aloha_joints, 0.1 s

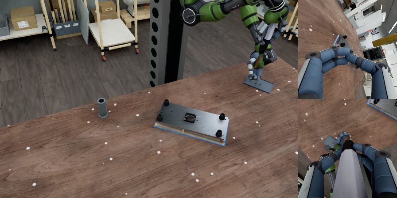R joints -14 21 108 29 -99 145, 561 -45 1111, -1 0 -100, -47 -88 1, 19, tips 0 -16 145, 12 20 146, -12 18 146. L joints -7 19 33 114 -95 17, 553 -54 916, 43 -88 -21, -40 -39 83, 0, tips 0 4 129, 12 -4 131, -12 -5 131. Torso joints 743. Base. Camera 1071 -1044 1683, -59 44 -68, 59 81 2
[-0.122, 0.337, 0.576, 1.995, -1.656, 0.298, 0.00, 0.000, 0.004, 0.129, 0.012, -0.004, 0.131, -0.012, -0.005, 0.131, -0.249, 0.373, 1.880, 0.504, -1.728, 2.529, 0.15, 0.000, -0.016, 0.145, 0.012, 0.020, 0.146, -0.012, 0.018, 0.146, 0.743, 0.000, 0.000, 0.000]

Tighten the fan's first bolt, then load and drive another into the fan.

[-0.122, 0.336, 0.578, 1.995, -1.656, 0.299, 0.00, 0.000, 0.004, 0.129, 0.012, -0.004, 0.130, -0.012, -0.004, 0.131, -0.245, 0.368, 1.822, 0.479, -1.677, 2.564, 0.03, 0.000, 0.012, 0.130, 0.012, -0.005, 0.135, -0.012, -0.004, 0.137, 0.743, 0.000, 0.000, 0.000]
